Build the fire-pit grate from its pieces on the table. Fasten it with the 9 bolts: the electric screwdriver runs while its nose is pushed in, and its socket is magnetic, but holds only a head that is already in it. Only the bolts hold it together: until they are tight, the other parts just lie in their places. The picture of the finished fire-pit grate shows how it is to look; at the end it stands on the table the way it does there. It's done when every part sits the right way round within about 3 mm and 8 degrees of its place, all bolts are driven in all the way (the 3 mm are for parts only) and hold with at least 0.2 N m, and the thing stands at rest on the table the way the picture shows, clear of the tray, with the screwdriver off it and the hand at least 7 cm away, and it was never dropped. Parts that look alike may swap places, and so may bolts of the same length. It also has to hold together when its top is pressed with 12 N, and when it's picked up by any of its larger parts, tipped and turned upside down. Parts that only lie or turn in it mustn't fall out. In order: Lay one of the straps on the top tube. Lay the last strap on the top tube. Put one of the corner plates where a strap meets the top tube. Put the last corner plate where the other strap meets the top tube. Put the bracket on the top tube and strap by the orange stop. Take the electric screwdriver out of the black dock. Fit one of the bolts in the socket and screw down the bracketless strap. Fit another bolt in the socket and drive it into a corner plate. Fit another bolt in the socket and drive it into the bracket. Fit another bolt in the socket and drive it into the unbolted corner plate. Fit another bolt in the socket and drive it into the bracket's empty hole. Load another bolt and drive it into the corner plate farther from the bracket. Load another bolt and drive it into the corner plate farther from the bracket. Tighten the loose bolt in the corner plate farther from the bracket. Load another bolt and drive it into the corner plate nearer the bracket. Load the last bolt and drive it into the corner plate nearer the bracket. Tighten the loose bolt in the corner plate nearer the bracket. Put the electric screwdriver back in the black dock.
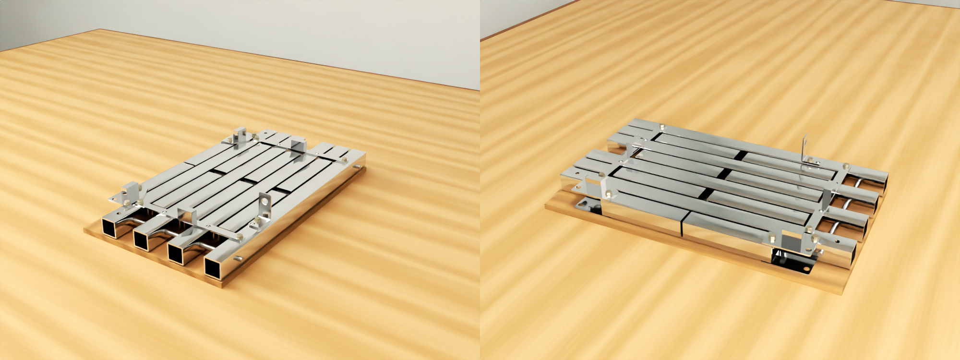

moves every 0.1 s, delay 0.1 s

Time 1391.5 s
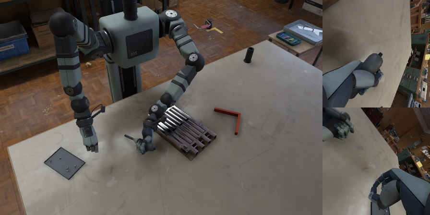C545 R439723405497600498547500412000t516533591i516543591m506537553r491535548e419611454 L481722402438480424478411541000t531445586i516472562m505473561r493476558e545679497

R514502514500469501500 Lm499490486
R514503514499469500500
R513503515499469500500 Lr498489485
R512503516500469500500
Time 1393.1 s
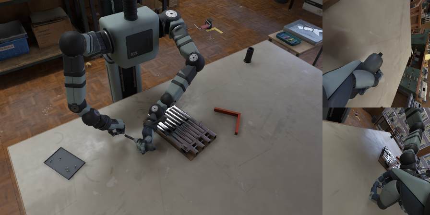C545 R459733434504600495578500563000t516533591i516543591m506537553r491535548e431623444 L481722402438480424478412541000t531445586i516472562m505473561r493476558e545679497

R506511515500484500500
R505512510500488500500 Lr499489485
R504512506500493500500
R502509504
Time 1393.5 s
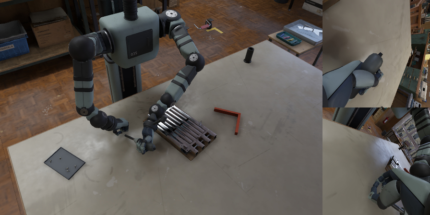C545 R460738437505600496568500574000t516533591i516543591m506537553r491535548e437627442 L481722402438480424478411541000t531445586i516472562m505473561r493476558e545679497

hold
R500500501499500500500 Lm500490486
hold
hold
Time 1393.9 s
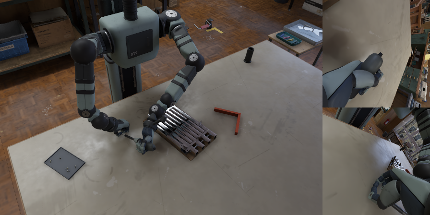C545 R461739438505600496567500574000t515533590i516544591m506537553r491535548e438628442 L481722402438480424478412541000t531445586i516472562m505473561r493476558e545679497

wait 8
Lm499490486
hold
hold
hold
hold
hold
Lm500490487
Li502491482
hold
Lm501490486
Lr498489485
hold
hold
Lr499489485
hold
hold
hold
hold
hold
hold
hold
Lm500490487r500489485
hold
hold
hold
hold
Lr499489485
hold
hold
hold
hold
Li501491483
hold
Lm499490486
hold
hold
hold
hold
Li502491483
Lm500490486
hold
hold
Lm501490487
hold
hold
hold
hold
hold
Rt499504498
hold
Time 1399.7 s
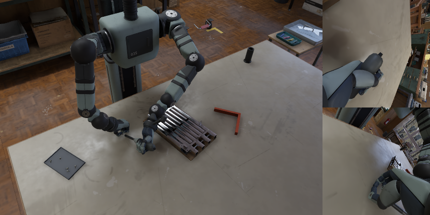C545 R461739437505600496567500574000t515533590i516544591m506537553r491535548e438628442 L481722402438480424478412541000t531445586i516472562m505473561r493476558e545679497

hold
Rt500504498
hold
hold
Lm500490486
hold
hold
hold
hold
Lr498489485
hold
hold
Lr499489485
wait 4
Lt498493495
Li502491482
Lr500489485
hold
Lm499490486
Lt498494496
L499499503
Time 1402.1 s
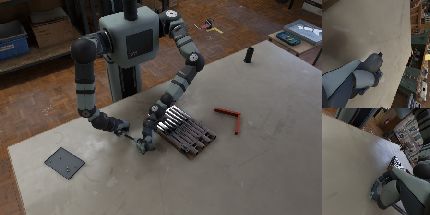C545 R461739437505600496567500574000t515533590i516544591m506537553r491535548e438628442 L481722402438480424478412541000t531445585i516472562m504473561r493476558e545679497

L496499506
L494500508r499489485
L493501508t497494497m500490487
R500499501 L494501507
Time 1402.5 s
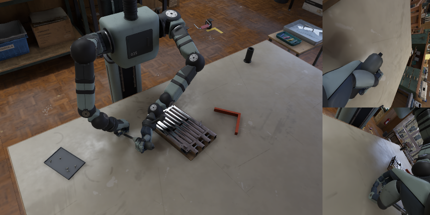C545 R461739437505600496567500574000t515533590i516544591m506537553r491535548e438628442 L479723404438480424478412541000t531445585i516472562m504473561r493476558e545679497

L495500506
L496500505
L495500505i502491483m501490486
L494501506
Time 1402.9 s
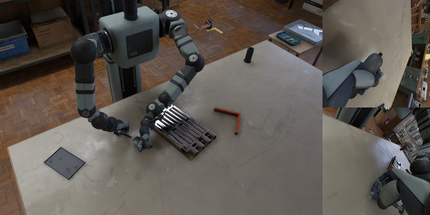C545 R460739437505600496567500574000t516533591i516544591m506537553r491535548e437628442 L478723405438479424478412541000t531445585i516472562m504473561r493476558e545679497

L493500508
R501499501 L493500508
L494499507
R502500500 L494499506
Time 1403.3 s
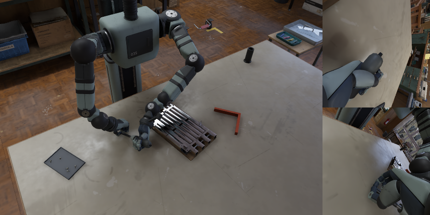C545 R460739438504600496567500574000t517533590i516544591m506537553r491535548e437628442 L476723407438480424478412542000t531445585i516472562m505473561r493476558e545679497

Rt498503498i500497498 L495498505
Rm500500501 L495499505
L495501505
L495503505m500490486
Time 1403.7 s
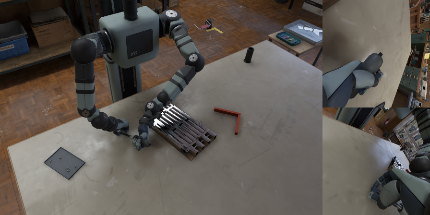C545 R460739438504600496567500574000t516533590i516544591m506537554r491535548e437628442 L476722407438479424477412542000t531445585i516472562m505473561r493476558e545679497

Rt498503499 L496503505
L496503505
Rr500500501
L497502504m499490486
L500501502501500501500
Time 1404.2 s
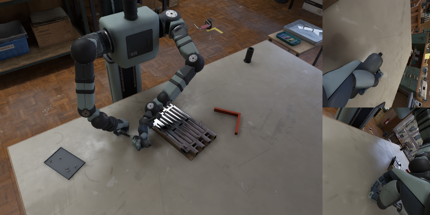C545 R460739438504600496567500574000t516533590i516544591m506537554r491535548e437628442 L476723407438479424478412542000t531445585i516472562m505473561r493476558e545680497

Rt499502499i501498499 L503500499
Rt500501500i500499500r500500499 L504499497t498494496
Rt500499500i500501500 L507498495
L511495492
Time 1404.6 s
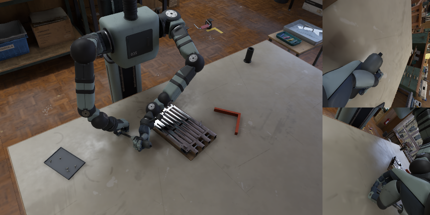C545 R461739438505600496567500574000t516533590i516544591m506537554r491535548e437628442 L477723406438479424479411541000t531445585i516472562m504473561r493476558e545680497

Rt500498500i500502500 L513492490
Rt500498500 L513491491
Rt500497500i500502500 L510493493
Ri499503500m500499502r500499502 L506495497m500490487
